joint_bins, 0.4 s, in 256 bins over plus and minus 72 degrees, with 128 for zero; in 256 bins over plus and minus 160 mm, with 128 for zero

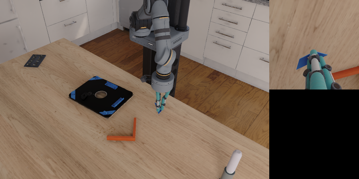R joints -25 -31 44 103 -12 38 -109, 418 382 824, 1 -1 -100, 39 92 -1, 10. Torso joints 738. Base. Camera 1128 868 1651, -57 -52 -64, -67 74 0

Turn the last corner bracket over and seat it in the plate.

128 128 128 128 128 128 128 15 128 127 38 128
